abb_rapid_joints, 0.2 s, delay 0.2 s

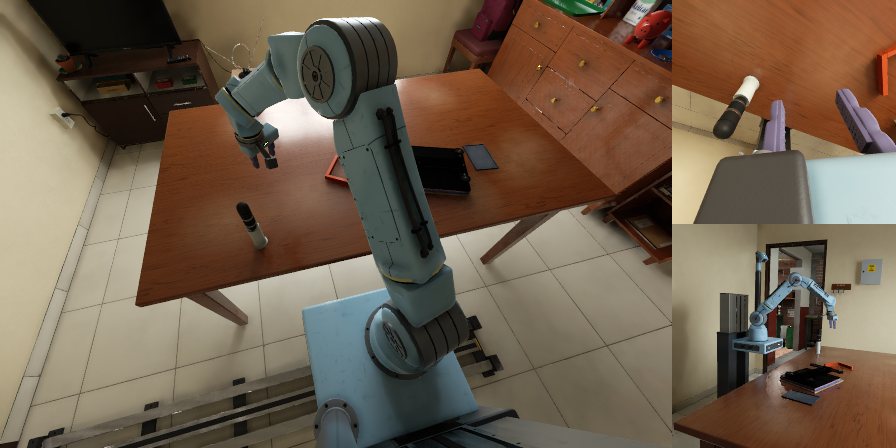R joints -14 37 20 91 -30 55 -15, 575 257 243, 11 7 -99, 63 -78 1, 52. Torso joints 537. Base. Camera 7 168 750, 52 -13 -84, -24 -97 0
MoveAbsJ [-13.6,37.0,19.5,90.8,-29.9,55.2,-15.3], vmax, fine, tool0;
g_MoveTo 51.6;
Set_torso [536.5];
Set_base [0.0,0.0,0.0];

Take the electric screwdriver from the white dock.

MoveAbsJ [-27.6,33.2,12.3,95.7,-26.1,59.0,16.1], vmax, fine, tool0;
g_MoveTo 51.1;
